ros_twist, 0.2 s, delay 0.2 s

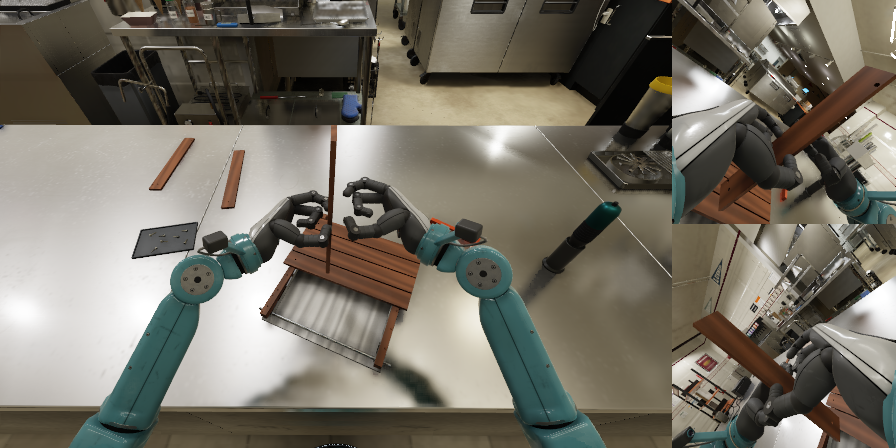R 470 -8 276, 0 100 3, 100 0 0, 30, tips 16 16 107, 16 78 108, 6 44 74. L 471 3 249, -1 -100 0, -100 1 0, 20, tips 16 -23 107, 17 -70 108, 6 -45 63. Base. Head 0 48. Camera 151 0 591, 67 0 -74, 0 -100 0

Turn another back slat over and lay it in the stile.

right_twist: {linear: {x: -0.001, y: 0.030, z: -0.003}, angular: {x: 0.00, y: 0.00, z: 0.00}}
right_gripper: {position: 0.030}
right_thumb: {thumb_x: 0.000, thumb_y: 0.000, thumb_z: 0.000}
right_index: {index_x: 0.000, index_y: 0.000, index_z: 0.000}
right_middle: {middle_x: 0.000, middle_y: 0.000, middle_z: 0.000}
left_twist: {linear: {x: 0.000, y: 0.000, z: 0.000}, angular: {x: 0.00, y: 0.00, z: 0.00}}
left_gripper: {position: 0.005}
left_thumb: {thumb_x: 0.000, thumb_y: 0.000, thumb_z: 0.000}
left_index: {index_x: 0.000, index_y: 0.000, index_z: 0.000}
left_middle: {middle_x: 0.000, middle_y: 0.000, middle_z: 0.000}
cmd_vel: {linear: {x: 0.000, y: 0.000}, angular: {z: 0.00}}
head: {pan: 0.00, tilt: 0.00}
